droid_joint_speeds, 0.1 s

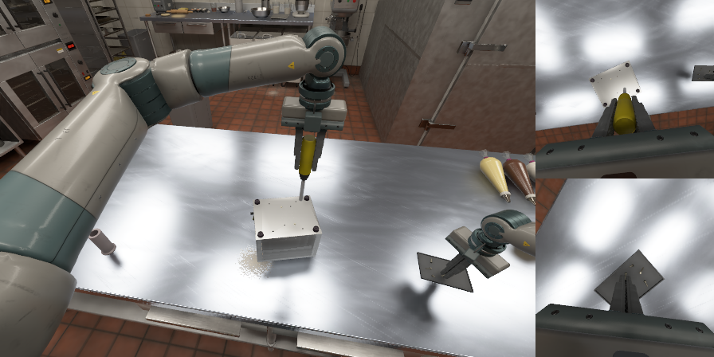R joints 59 65 -86 89 -103 65 -94, 545 -506 27, 0 1 -100, 87 50 1, 2. L joints 95 13 -82 91 -85 98 78, 597 -16 375, 0 0 -100, 0 -100 0, 33. Torso joints 785. Camera 138 10 755, 71 11 -69, 15 -99 0

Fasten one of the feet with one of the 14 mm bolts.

[-0.03, -0.09, 0.31, -0.33, 1.14, 0.15, -0.38, 1.00, 0.00, 0.00, 0.00, 0.00, 0.00, 0.00, 0.00, 0.82, 0.000]
